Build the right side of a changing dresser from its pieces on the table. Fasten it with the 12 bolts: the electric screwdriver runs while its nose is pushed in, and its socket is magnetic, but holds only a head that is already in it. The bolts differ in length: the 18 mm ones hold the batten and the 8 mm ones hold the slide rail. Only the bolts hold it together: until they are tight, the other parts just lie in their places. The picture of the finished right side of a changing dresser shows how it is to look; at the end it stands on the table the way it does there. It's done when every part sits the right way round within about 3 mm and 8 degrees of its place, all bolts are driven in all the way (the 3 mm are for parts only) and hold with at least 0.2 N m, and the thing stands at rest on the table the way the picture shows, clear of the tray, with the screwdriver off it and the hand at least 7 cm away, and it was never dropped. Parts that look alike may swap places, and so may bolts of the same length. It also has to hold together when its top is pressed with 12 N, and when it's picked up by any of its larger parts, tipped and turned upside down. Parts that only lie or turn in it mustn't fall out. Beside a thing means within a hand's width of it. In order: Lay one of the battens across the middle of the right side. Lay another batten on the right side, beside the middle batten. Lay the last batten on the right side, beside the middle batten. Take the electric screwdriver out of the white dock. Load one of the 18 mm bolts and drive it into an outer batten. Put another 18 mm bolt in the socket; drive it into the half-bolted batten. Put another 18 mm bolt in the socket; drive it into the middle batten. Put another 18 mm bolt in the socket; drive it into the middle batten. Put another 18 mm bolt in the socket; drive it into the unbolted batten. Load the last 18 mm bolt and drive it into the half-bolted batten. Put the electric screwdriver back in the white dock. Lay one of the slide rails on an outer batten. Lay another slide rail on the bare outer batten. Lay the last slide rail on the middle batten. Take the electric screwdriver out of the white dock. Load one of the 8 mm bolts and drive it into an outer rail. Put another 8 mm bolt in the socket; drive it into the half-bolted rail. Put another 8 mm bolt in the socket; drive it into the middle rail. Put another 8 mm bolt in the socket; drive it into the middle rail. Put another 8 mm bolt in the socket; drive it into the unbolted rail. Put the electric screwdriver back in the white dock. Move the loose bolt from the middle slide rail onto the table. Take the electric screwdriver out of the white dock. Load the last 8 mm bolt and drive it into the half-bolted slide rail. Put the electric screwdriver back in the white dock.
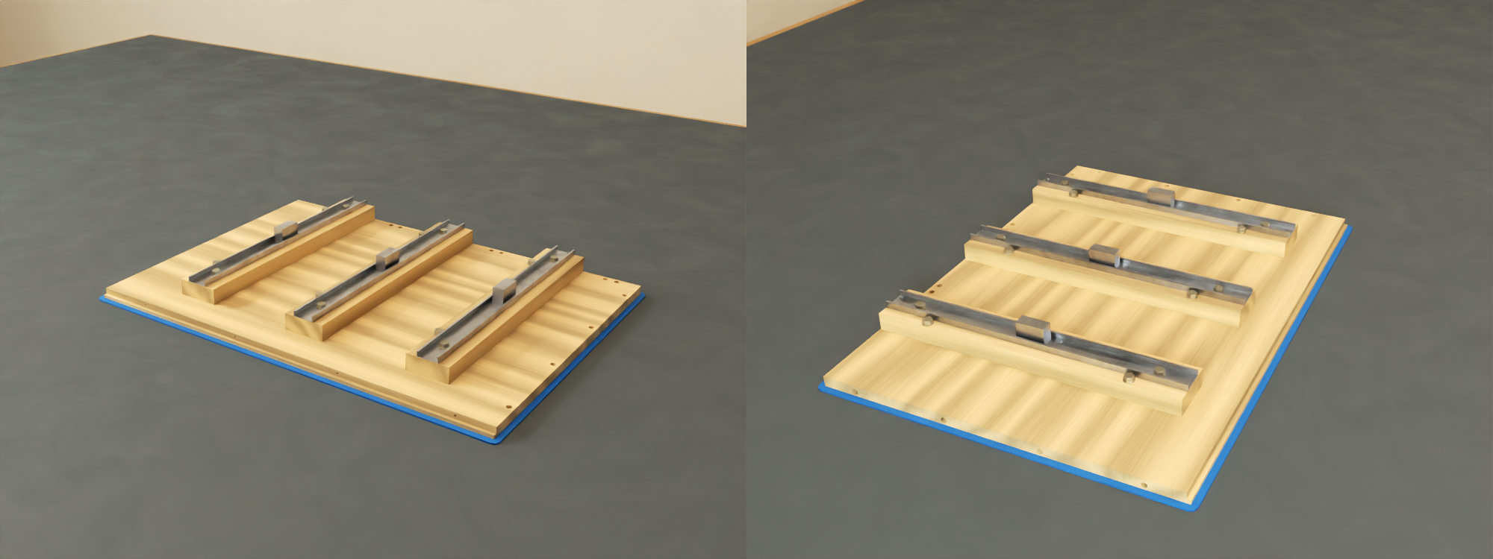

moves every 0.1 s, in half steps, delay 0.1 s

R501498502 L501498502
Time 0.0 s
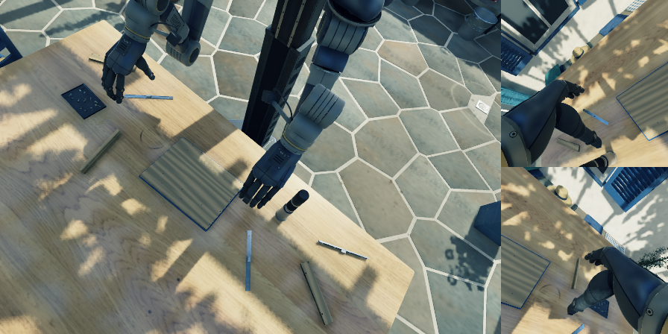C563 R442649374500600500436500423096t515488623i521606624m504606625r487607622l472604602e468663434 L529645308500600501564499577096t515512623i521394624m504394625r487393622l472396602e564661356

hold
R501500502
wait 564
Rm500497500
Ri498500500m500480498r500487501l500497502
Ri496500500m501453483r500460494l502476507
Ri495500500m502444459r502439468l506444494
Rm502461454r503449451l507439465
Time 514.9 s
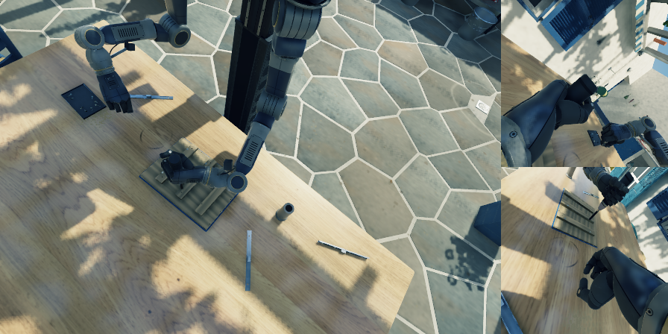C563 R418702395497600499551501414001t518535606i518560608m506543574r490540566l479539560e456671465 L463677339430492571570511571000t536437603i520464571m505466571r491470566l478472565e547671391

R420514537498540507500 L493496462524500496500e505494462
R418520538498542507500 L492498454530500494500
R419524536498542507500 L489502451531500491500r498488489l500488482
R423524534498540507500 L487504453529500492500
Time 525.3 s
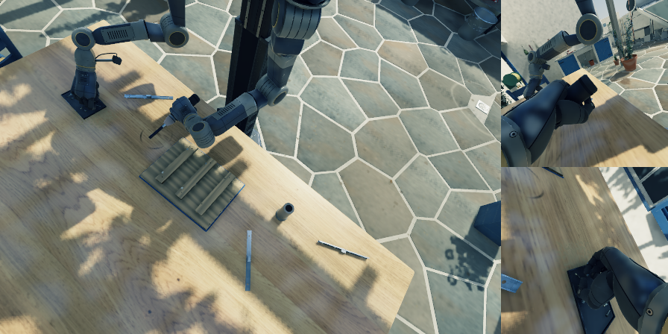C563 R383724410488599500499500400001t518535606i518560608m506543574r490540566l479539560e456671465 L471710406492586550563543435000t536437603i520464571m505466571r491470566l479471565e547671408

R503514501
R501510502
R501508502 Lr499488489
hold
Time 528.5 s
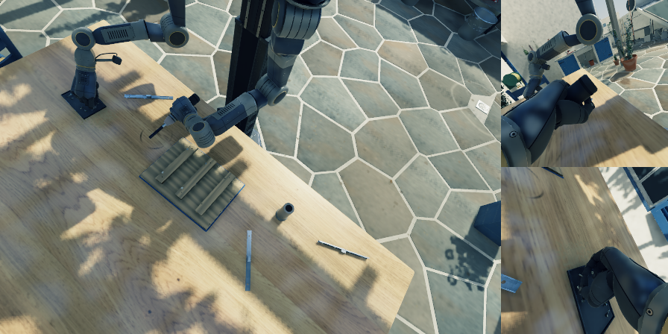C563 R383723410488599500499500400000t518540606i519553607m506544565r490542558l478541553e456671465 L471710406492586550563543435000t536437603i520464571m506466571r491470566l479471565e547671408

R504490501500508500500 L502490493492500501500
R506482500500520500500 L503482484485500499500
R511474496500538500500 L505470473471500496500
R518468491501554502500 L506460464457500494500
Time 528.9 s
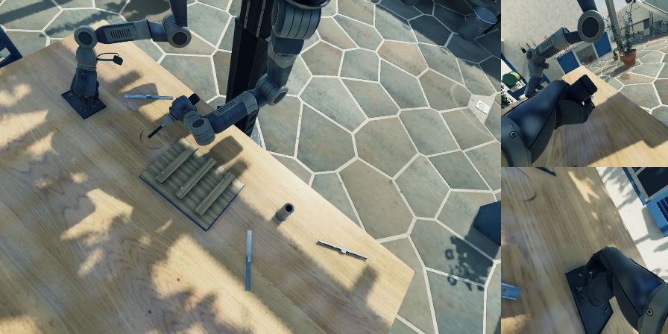C563 R383720410488599502487500401000t518540606i520553607m506544565r490542558l478541553e458672465 L471708403493590543563537432000t536437603i520464571m506466571r491470566l479471565e547671408

R524470489501564502500 L507450455455496493500
R525474487500568500500 L506444447461492493500
R526478484500570500500 L507442438483484495500
R529484481500570500500t501502500 L507442431508476497500
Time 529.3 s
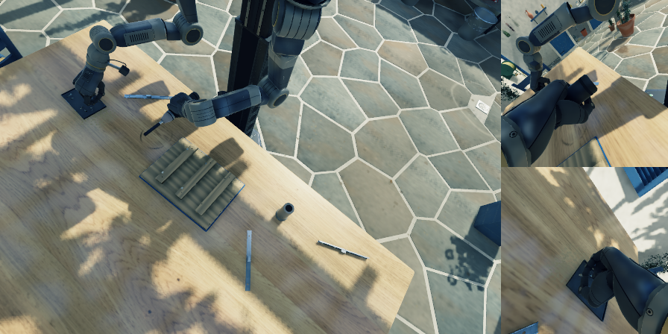C563 R388714407490599508442501418000t518540606i520553607m506544565r490542558l478541553e468672470 L472697391497599515568513428000t536437603i520464571m506466571r491470566l479471565e548671406

R531492480500570500500 L510444426529470502500
R532496482500572500500 L512446428543468506500
R530502483500572500500 L510448428549466506500e510494452
R530508483500572500500i500497498 L511448430551464505500
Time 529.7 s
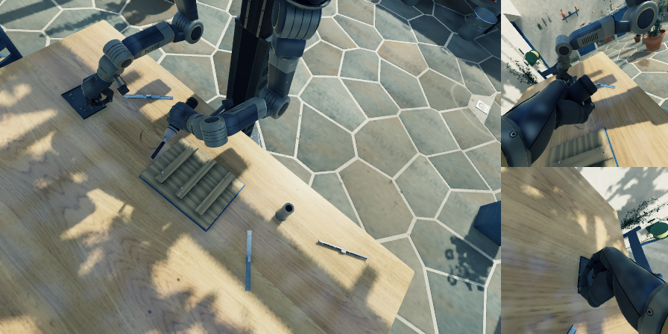C563 R395712403496599512409501459000t518540606i520553607m506544565r490542558l478541553e468671472 L474685376490592538582529451000t536437603i520464571m506466571r491470566l479471565e548671394

R526514484501574502500 L512448432550464508500
R525520487501574502500 L512450432550464508500
R524526489500570500500t499503498i500498500 L512452432549464506500
R520530491500566500500 L512450434549464506500
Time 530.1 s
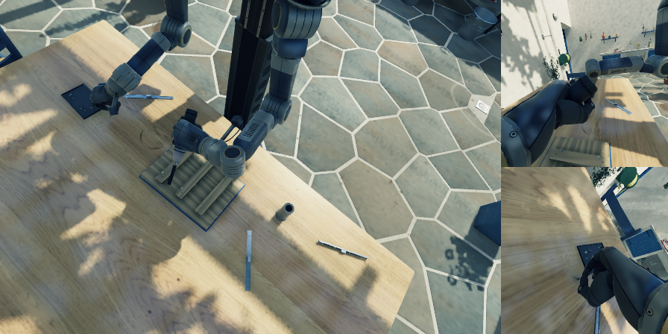C563 R401716399501599513401499514000t518540606i519551606m506544565r490542558l478541553e458671464 L476673361472570566589545491000t536437603i520464570m506466571r491470566l479471565e550670387

R515536495500554500500t500503498 L513452436550464508500
R510538498499538498500 L514454438549464506500
R506532500499522498500 L512456440549464506500
R503522501 L511458441549464506500
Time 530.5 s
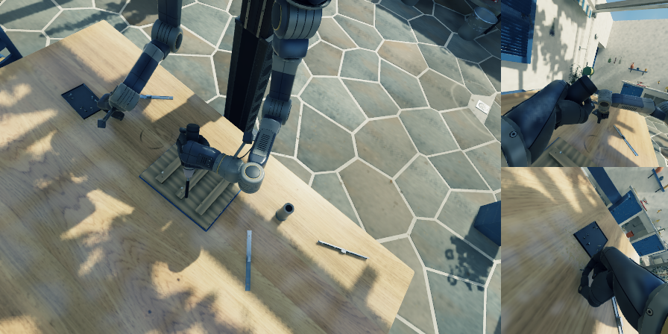C563 R404724398506599512412499548000t518541606i519551607m506544565r490542558l478541553e451670454 L478662346449539576583544533000t536437603i520464570m506466571r491470566l479471565e550670385

R501512502498502501500 L511462443549464506500i502491487
R501506502 L511464447549464506500l499488481
L510468450546466505500
L509474454540470505500
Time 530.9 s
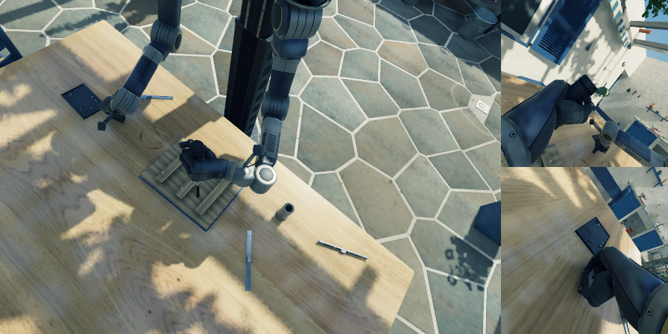C563 R405727398506599511413499550000t518541606i519551607m506544565r490542558l478541553e451669453 L479653333427507568567527569000t536437603i520464570m506466571r491470566l479471565e549671389

R499502503 L507482466527480503500r499488490
L503488480515488501500
L501492491i501491487
hold
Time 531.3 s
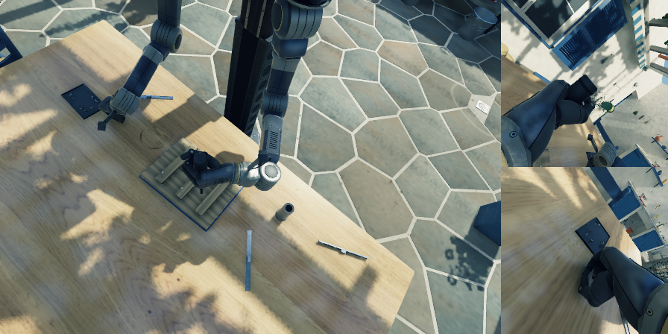C563 R404727398505599511413499550000t518541606i519551607m506544565r490542558l478541553e451669453 L480649325419492558556514581000t536437603i520464570m506466571r491470566l479471565e548671392

hold
hold
hold
L499498503499500496500l499488482
hold
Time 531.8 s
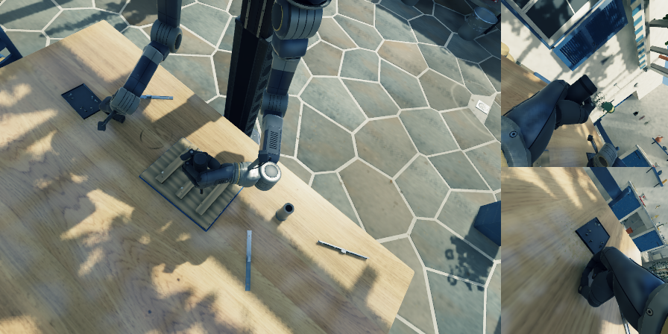C563 R404727398505599511413499550000t518541606i519551607m506544565r490542558l478541553e451669453 L480649325419493558556514581000t536437603i520464570m506466571r491470566l479471565e548671392

hold
Lm499492485
hold
hold
hold
Lm500492486r498489489
hold
hold
hold
hold
hold
hold
Lm501492486
hold
Lr499488490
hold
hold
hold
hold
hold
hold
Lm500492486
hold
hold
hold
hold
hold
hold
hold
hold
hold
hold
hold
hold
hold
Lm500491487
Ll500488482
hold
hold
hold
hold
Ll499488482
hold
hold
hold
hold
hold
hold
Lr499489489
hold
hold
Lm500492486
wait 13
Lr498488490
Ll499488483
hold
hold
hold
Rm500500501
Rt500500499i500501500m500500502r500500502l501499502
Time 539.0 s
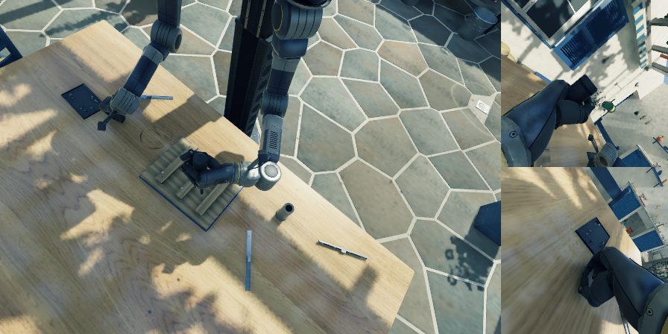C563 R404727398505599511413499550000t518541606i519551607m506544565r490542558l478541553e451669453 L480649325419493558556514581000t536437603i520464570m505466571r491470566l479471565e548671392

Rt500498500i499504501m500499508r500499504l500499503
Rt500497501i499506501
Rm500501504
Ri499504501m500500502r500500502l500500502 Lr499489489
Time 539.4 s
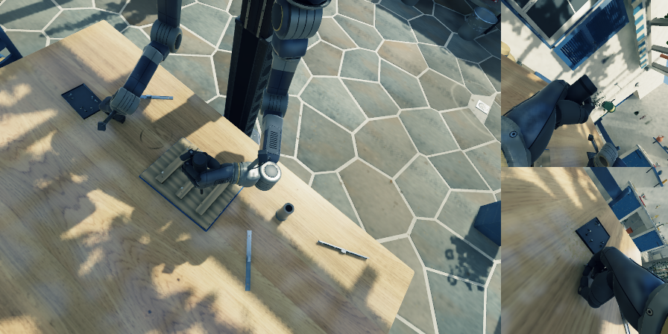C563 R404727398506599511413499550000t518539606i519555607m506543572r490541562l478540556e451669453 L480649325419493558556514581000t536437603i520464570m505466571r491470566l479471565e548671392

Rm500500502
Rt500499500r500500502
Rt500496500i499505501r500500502l500500502 Ll499489482
Rt500496500r500500502
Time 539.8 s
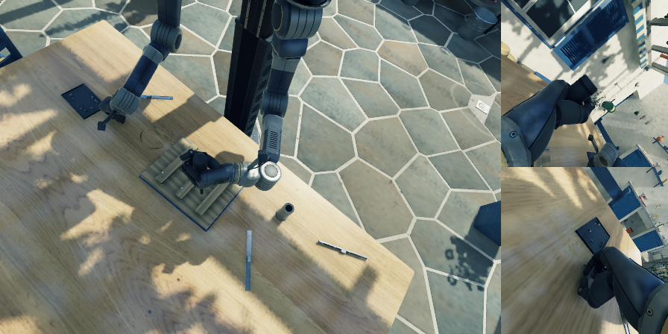C563 R404727398506599511413499550000t518538606i519557607m506543574r490541564l478540557e451669453 L480649325419493558556514581000t536437603i520464570m505466571r491470566l479471565e548671392

Ri499505501l501500501
Rt500499500r500500501l501499501
R501498502i500502501
R501494502
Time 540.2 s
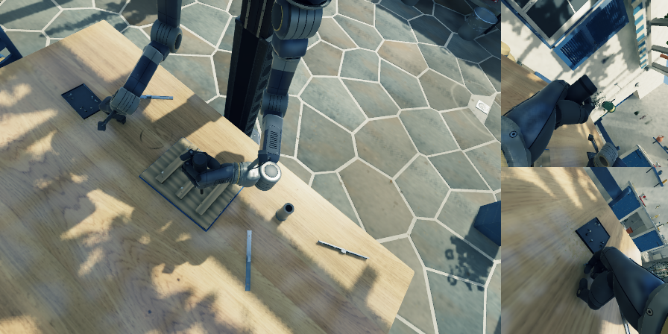C563 R404727398506599511413499550003t518534606i518561608m506543574r490541566l479539559e451669453 L480649325419493558556514581000t536437603i520464570m505466571r491470566l478471565e548671392

R501484502i500501501
R501472502i500498500 L501496504
R501462502499494498500
R499456503499484496500
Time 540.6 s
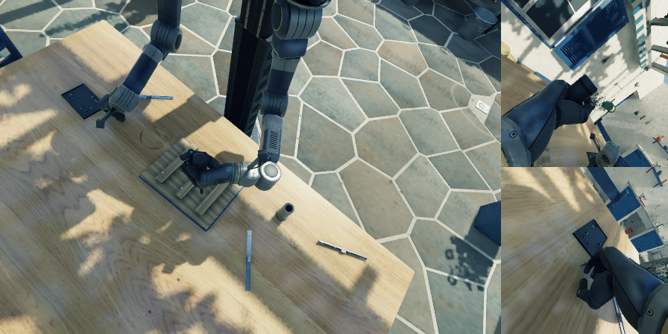C563 R405723397506599511413500549003t518534606i518561608m506543574r490540566l479539560e451669453 L480649325419493558556514581000t536437603i520464570m505466571r491470566l478471565e548671392

R499462503499470496500
R500476500496456495500
R501488502493446492500
R499494503493442492500
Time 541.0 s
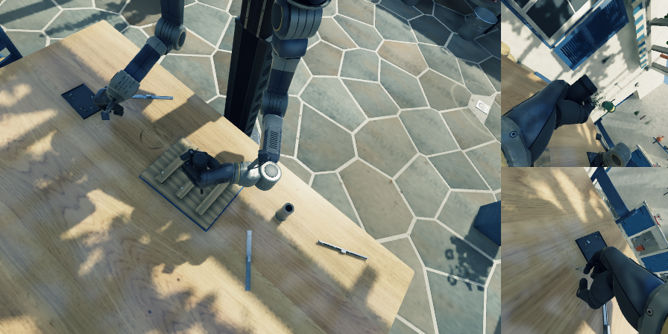C563 R404716397507599510403504524002t518534606i518560608m506543574r490540566l479539560e454670459 L480649325419493558556514581000t536437603i520464570m505466571r491470566l478471565e548671392

R499496503493440492500
R501496502495440491500
R501498502495440491500
R499498503493440492500
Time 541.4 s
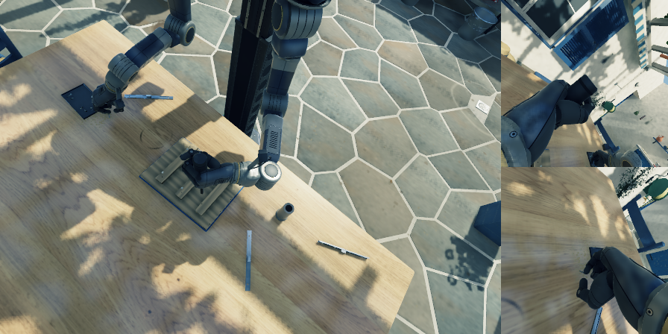C563 R404715397510599510403512478002t518534606i518560608m506543574r490540566l479539560e461672467 L480649325419493558556514581000t536437603i520464570m505466571r491470566l478471565e548671392

R501496502493440492500
R501496502493440492500
R499496503493440492500
R499496503493438492500
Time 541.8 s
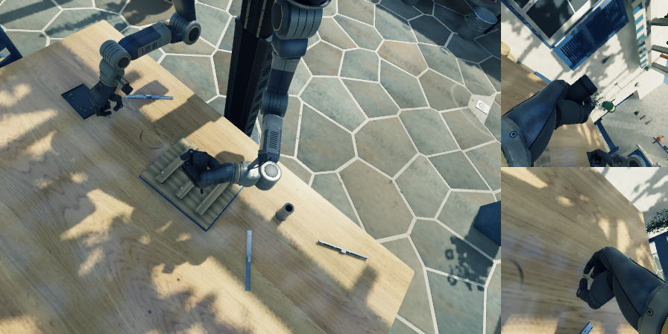C563 R404715397512599510424515437002t518534606i518560608m506543574r490540566l479539560e465671470 L480649325419493558556514581000t536437603i520464570m505466571r491470566l478471565e548671392

R498498501493438492500
R498498501493438492500
R499496503495438491500 Ll500488481
R501496502495438491500
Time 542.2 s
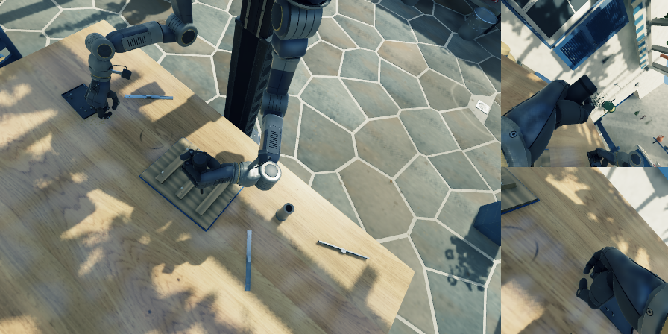C563 R404714397513599510457515411002t518534606i518560608m506543574r490540566l479539560e462672468 L480649325419493558556514581000t536437603i520464570m505466571r491470566l478471565e548671392

R501496502493440492500
R500496500493440492500e446494481 Lr499488490
R500496500495440491500
R499496503495440491500
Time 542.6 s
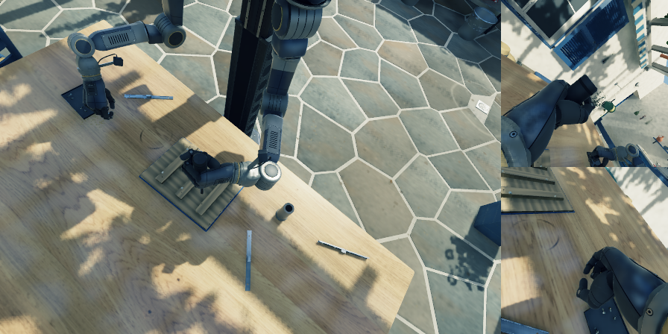C563 R404714397514598513509512401002t518534606i518560608m506543574r490540566l479539560e452671463 L480649325419493558556514581000t536437603i520464570m505466571r491470566l479471565e548671392

R501496502493440492500
R501496502493440492500
R500496500495442491500 Ll499488482
R500496500495446491500
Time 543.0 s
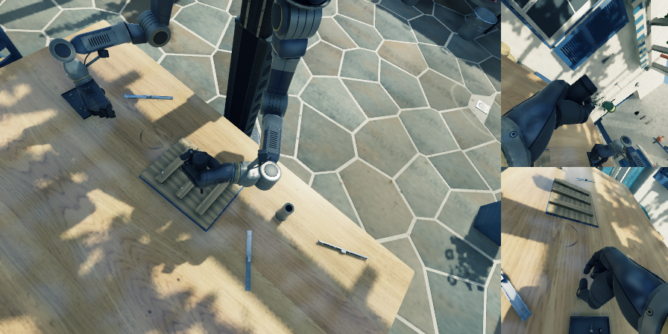C563 R404713397514598515553505415002t518534606i518560608m506543574r490540566l479539560e440667458 L480649325419494558556514581000t536437603i520464570m505466571r491470566l479471565e548671392

R501498502495458493500
R501498502497472497500
R501498502499484498500 Li501491488
hold
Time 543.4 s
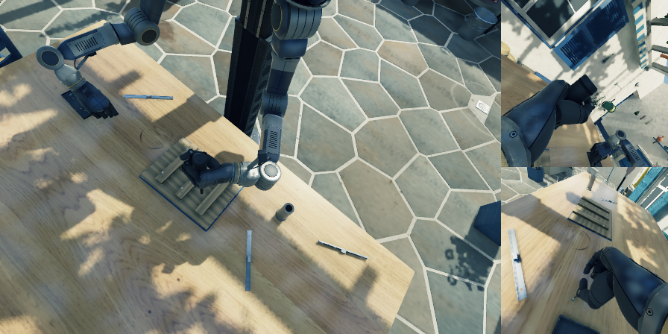C563 R404713397514598516575500434002t518534606i518560608m506543574r490540566l479539560e431663453 L480649325419494558556514581000t536437603i520464570m505466571r491470566l479471565e548671392

hold
hold
hold
hold
hold
Li501491487
Lr499489489
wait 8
Lm500492485
hold
hold
Lr498489490
hold
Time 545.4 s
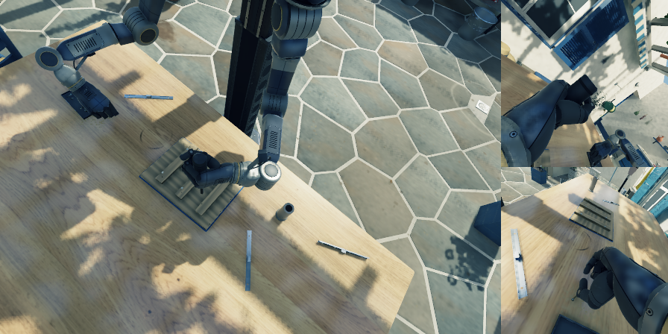C563 R404713397514598517575500434002t518534606i518560608m506543574r490540566l479539560e431663453 L480649325419493558556514581000t536437603i520464570m506466570r491470566l479471565e548671392

hold
hold
hold
hold
hold
Li502491487m501492486
hold
hold
Lm500492486
Lr499488490
hold
Li501491487
hold
hold
hold
Lr499489489
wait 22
Lm499492487
Lr498488490
hold
hold
Li501491486
Lm500492486
hold
hold
hold
Lm501492487
Lr499489489
hold
hold
hold
hold
hold
Li502491487
hold
hold
hold
Lr499488490
Lm500492486
hold
hold
hold
Li501491487
hold
hold
hold
hold
hold
hold
hold
hold
hold
hold
Ll498488483
Lm499492486
hold
hold
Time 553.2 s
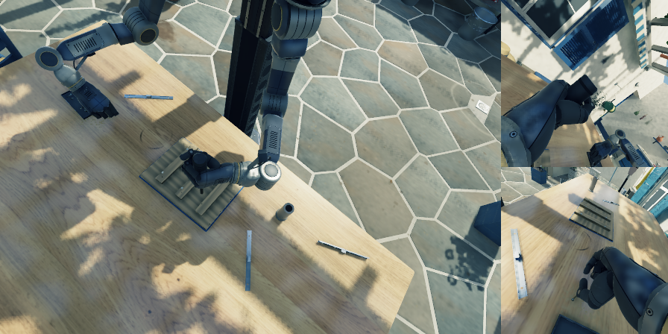C563 R404713397514598517575500434002t518534606i518560608m506543574r490540566l479539560e431663453 L480649325419493558556514581000t536437603i520464570m505466571r491470566l478471565e548671392

Ll499488482
Lm500492486
Lr498489489
Ll500488482
hold
Lm501492486
hold
Lr499489489
hold
hold
hold
hold
hold
hold
hold
hold
hold
hold
hold
hold
Lm500492486
hold
hold
hold
hold
Lr499488490
hold
hold
hold
hold
hold
Ll499489481
hold
hold
hold
hold
Lr499489489
hold
hold
hold
hold
Ll500488482
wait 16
Lr498488490l499488482
hold
hold
hold
hold
hold
hold
hold
hold
Lr499489490
hold
hold
hold
hold
Lm499492487
hold
hold
hold
Lr499489489
Lm500492487
hold
hold
hold
Lm501492487
hold
hold
hold
hold
hold
hold
hold
hold
hold
Lr499488490
Lm500492486
hold
hold
hold
hold
hold
hold
hold
hold
hold
hold
hold
hold
hold
Lr498489489
hold
hold
hold
hold
hold
hold
hold
hold
hold
hold
Lr499488490
hold
Lm499492486
hold
hold
hold
hold
Lm500492486
hold
hold
hold
Lm501492486
hold
hold
hold
Lr499489489
hold
Ll499488483
hold
hold
hold
hold
hold
Lm500492486
Li502491488
hold
hold
hold
hold
Ll500488482
hold
Li501491487
hold
hold
Ll499488482
hold
hold
hold
hold
hold
hold
hold
hold
Lm499492486r498488490
hold
hold
hold
Lm500492486
hold
hold
hold
Lr499489489l499489482
Lm501492486
hold
hold
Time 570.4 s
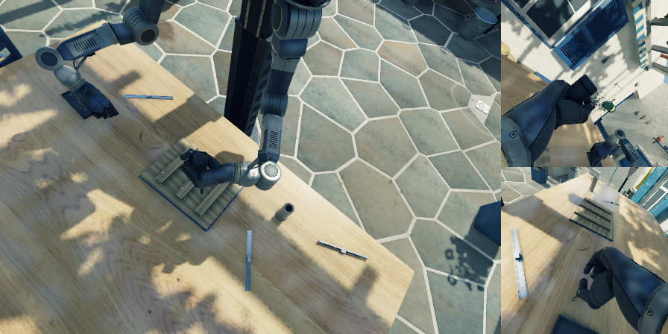C563 R404713397514598517575500434002t518534606i518560608m506543574r490540566l479539560e431663453 L480649325419493558556514581000t536437603i520464570m505466571r491470566l478471565e548671392

hold
hold
hold
hold
hold
hold
hold
hold
hold
Lm500492486
hold
hold
hold
Li501491486
hold
hold
hold
hold
hold
Ll500488481
hold
hold
hold
hold
Lr499488490
hold
hold
hold
Ll499488482
hold
hold
hold
Li502491487
hold
hold
hold
hold
Li501491487r499489489
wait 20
Lr498489490
hold
hold
hold
hold
hold
hold
hold
hold
hold
hold
Lr499488490
hold
Lm499492486
hold
hold
hold
Lm500492486
R501496502498504501500 L501498508496502499500r499489489
R501494502499512503500 L499500520492504501500
R499492504500526506500 L496508536485512501500
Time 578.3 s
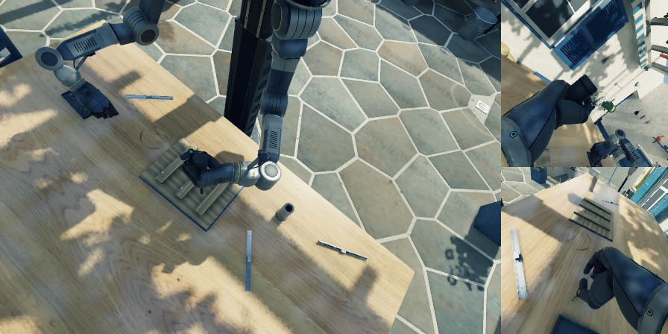C563 R404713397514598516575500433002t518534606i518560608m506543574r490540566l479539560e431663453 L480649325419494558557515581000t536437603i520464570m505466571r491470566l479471564e548671392

R498488507501542508500 L494518555475522501500
R496488508502554510500 L493532569465528502500m501492486
R495490508502560512500 L491544576459532504500
R493492509502562512500 L489552576459532504500
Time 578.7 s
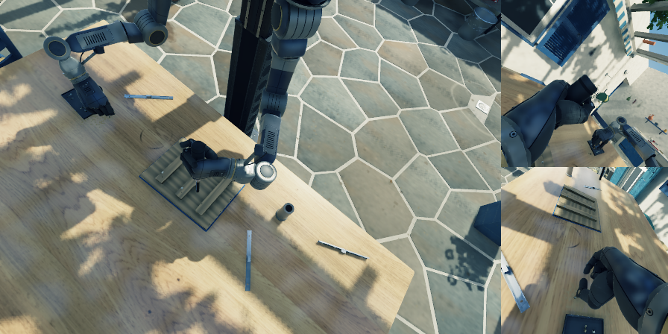C563 R403711397513598513556504417002t518534606i518560608m506543574r490540566l479539560e439667458 L479653334426501567565526571000t536437603i520464570m505466570r491470566l479471564e548671394

R493494509502562512500 L491554576461532504500
R493496509503562514500 L491556576461532504500
R493498509503562514500 L491558576461530504500
R495500508502562512500 L491558576461530504500
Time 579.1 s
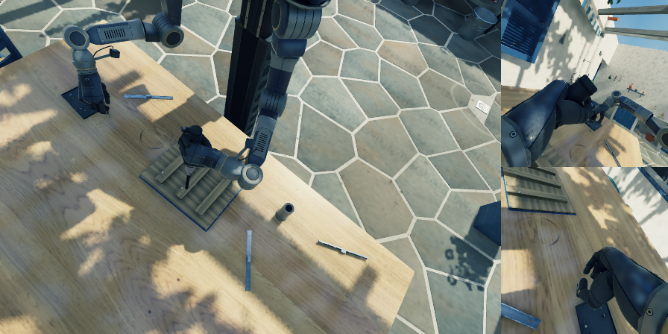C563 R401709399508599510505509401002t518534606i518560608m506543574r490540566l479539560e453671464 L477668354446524581579548538000t536437603i520464570m506466570r491470566l479471564e548671394

R495502508502562512500 L491558576461530504500
R493502509503562514500 L491560576461530504500
R493504509501564515500 L490562578461530504500
R494506506501564515500 L491562580461530504500
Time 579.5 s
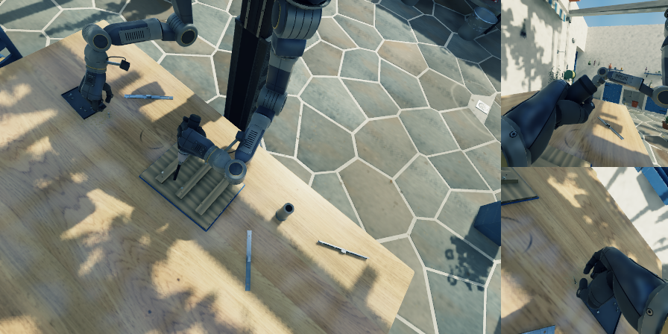C563 R399710401503600509457509410002t518534606i518560608m506543574r490540566l479539560e464672469 L475682371464545581582557505000t536437603i520464570m506466570r491470566l479471564e547671397

R496506506502562512500 L491560580459530504500
R496506506502560512500 L490560578457532505500m500492486
R494506506502558512500 L490558578457532505500
R495506504502548510500 L489552576459530504500
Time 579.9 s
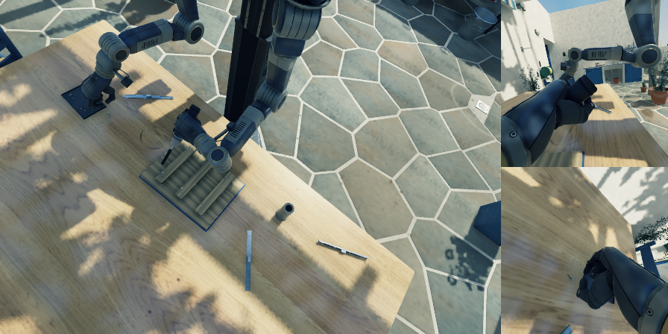C563 R397711402498599510420504440002t518534606i518560608m506543574r490540566l479539560e468671472 L473698388480567571576556468000t536437603i520464570m506466570r491470566l479471564e547672401

R497504503500532506500 L490544574463528505500
R499504503501518504500 L494532560470522505500
L498518541480514503500
L499506522490508502500
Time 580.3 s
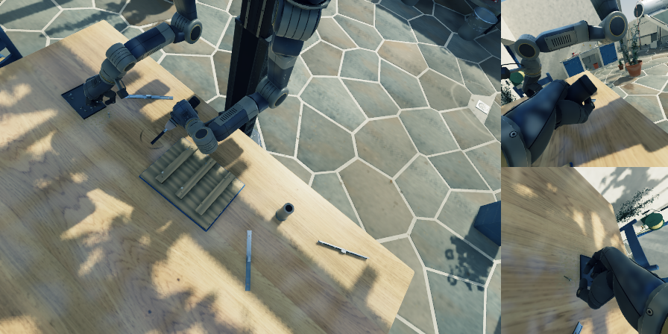C563 R396713403495599512407500463002t518534606i518560608m506543574r490540566l479539560e466671472 L472709403491584554565546439000t536437603i520464570m506466570r491470566l479471565e548671406

L501500508m499491488
hold
L500496500498498501500
hold
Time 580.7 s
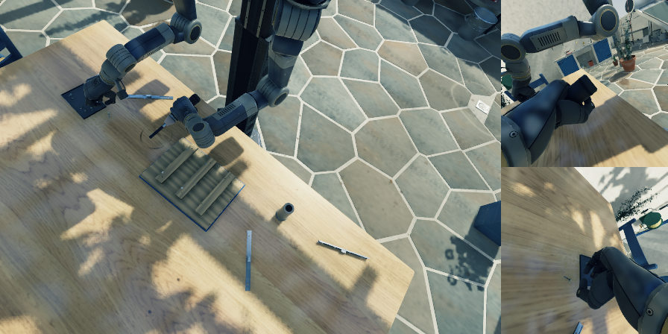C563 R396713403495599512407500464002t518534606i518560608m506543574r490540566l479539560e466671472 L471710406493586551562544435000t536437603i520464570m505466570r491470566l479471565e548671407

L502498499499500503500
hold
L502496499498500501500
hold
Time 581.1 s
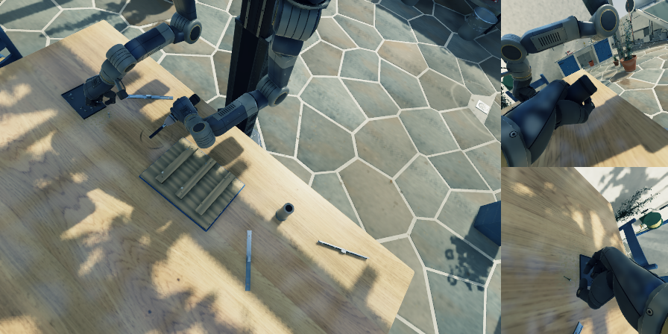C563 R396713403495599512407500464002t518534606i518560608m506543574r490540566l479539560e466671472 L471710406492586551562544435000t536437603i520464570m505466570r491470566l479471565e548671407

R501498502
L501498502m500490489
hold
hold
hold
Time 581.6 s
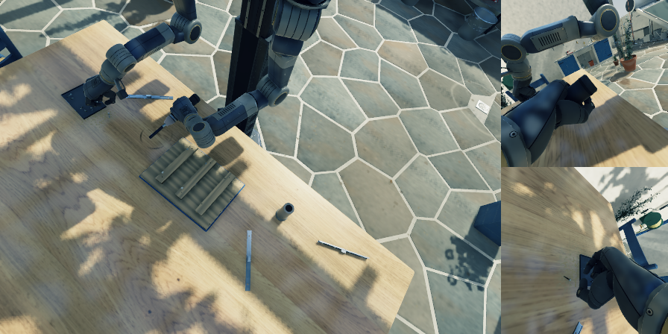C563 R396713403495599512407500464002t518534606i518560608m506543574r490540566l479539560e466671472 L471710406492586551562544435000t536437603i520464570m505466570r491470566l479471565e548671407

hold
hold
hold
hold
Lm500492487
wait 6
Lm500492486
Lr498488490
hold
hold
hold
Lm501492486
R503502501
R503516501
R503530501
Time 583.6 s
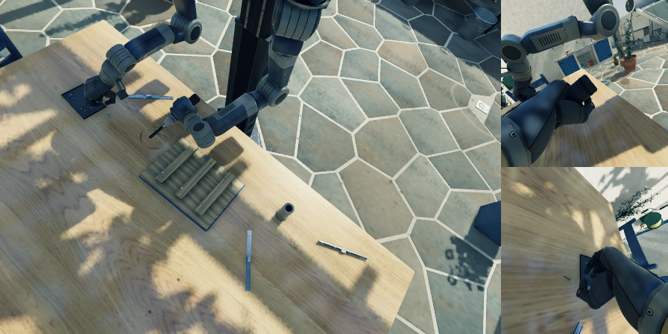C563 R396713403495599512407500464002t518534606i518560608m506543574r490540566l479539560e466671472 L471710406492586551562544435000t536437603i520464570m506465571r491470566l479471565e548671407

R500544500 Lm500492486r499489489
R500550500
R501540502498500501500
R503528501
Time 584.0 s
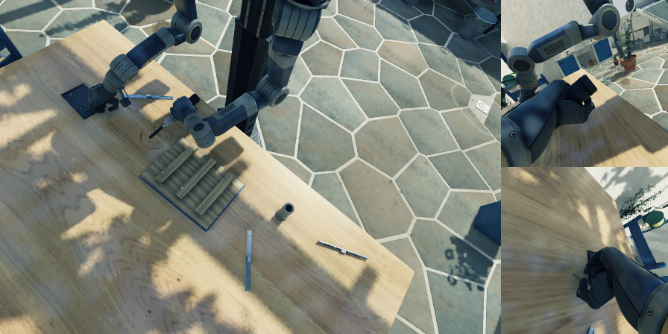C563 R396723402495599512407500463002t518534606i518560608m506543574r490540566l479539560e467671472 L471710406492586551562544435000t536437603i520464570m506466570r491470566l479471565e548671407

R503518501500504500500
R504510501500510500500
R507502502499520503500 Lm500491488
R512500504500530500500
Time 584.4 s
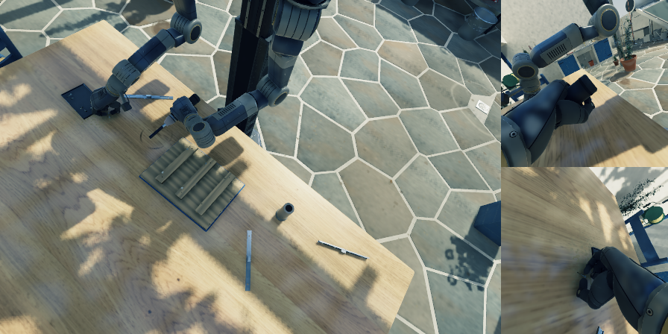C563 R396727403496599512405500469002t518534606i518560608m506543574r490540566l479539560e466671472 L471710406492586551562544435000t536437603i520464570m506466570r491470566l479471565e548671407

R514498503500536500500
R513498502500540500500i500499500
R513498500500546500500 Lm499491488
R512498498500548500500
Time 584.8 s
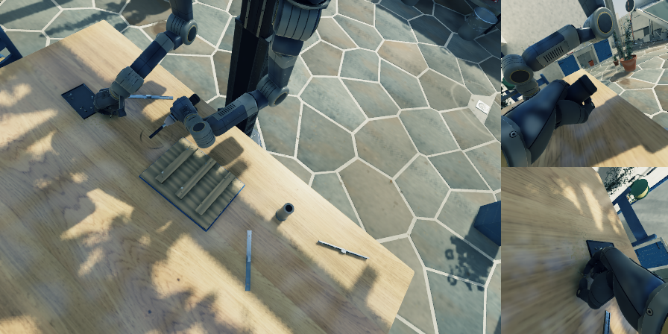C563 R399727403499599512400500498002t518534606i518560608m506543574r490540566l479539560e463672469 L471710406492586551562544435000t536437603i520464570m506466570r491470566l479471565e548671407

R514498497502548499500
R512498498502548499500
R509496497500546500500
R507492495500538500500
